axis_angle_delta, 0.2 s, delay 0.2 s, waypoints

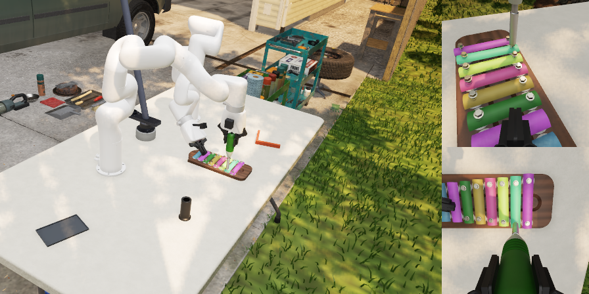R 488 -59 189, 0 8 -100, 100 4 0, 35. L 331 -3 49, 78 -26 -56, -31 -95 1, 0. Camera 1058 -1475 1010, -35 80 -49, 88 46 12

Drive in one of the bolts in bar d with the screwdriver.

right position: -0.1 0.0 0.0; rotation: -0.98 -0.17 -0.02 1.4; gripper: 2.6
left position: 0.0 0.3 -0.4; rotation: 0.78 0.58 0.24 0.6; gripper: 0.1
